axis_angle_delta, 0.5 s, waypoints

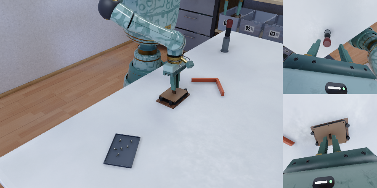R 469 -361 823, 8 1 -100, 5 -100 0, 15. L 406 244 1003, 1 -4 -100, -80 -60 2, 60. Base. Camera 1021 -1204 1446, -55 62 -55, 75 67 0

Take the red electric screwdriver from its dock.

right position: 0.0 0.0 0.0; rotation: 0.22 0.43 -0.88 0.1
left position: -0.1 0.7 -0.4; rotation: 0.61 0.08 0.79 3.7
base: 0.0 0.0 0.0
